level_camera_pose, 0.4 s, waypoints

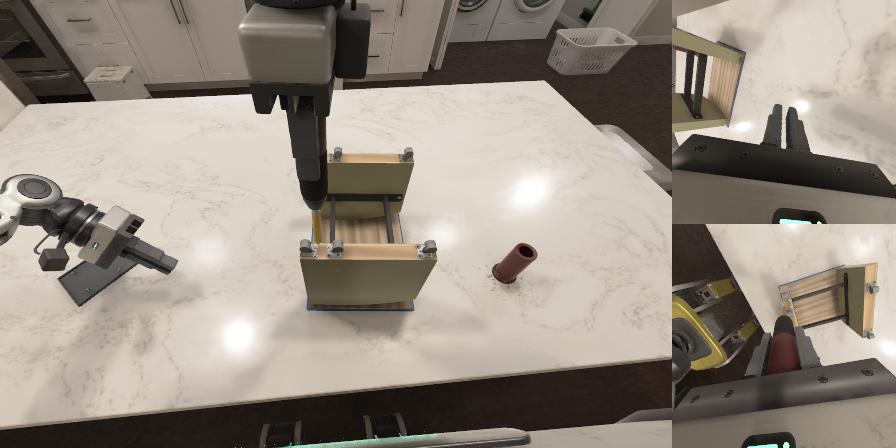R -24 173 215, -1 100 0, 7 0 100, 30. L -312 463 255, 70 71 -14, -72 68 -13, 8. Base. Head -4 53. Camera 1306, 0 80 60, 100 0 0
R494543304499600500507500600030 L422616314570571486428568487008 B500500500 E500500

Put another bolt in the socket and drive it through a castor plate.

R496549304500600500507500600020 L409618317554584489425553539009
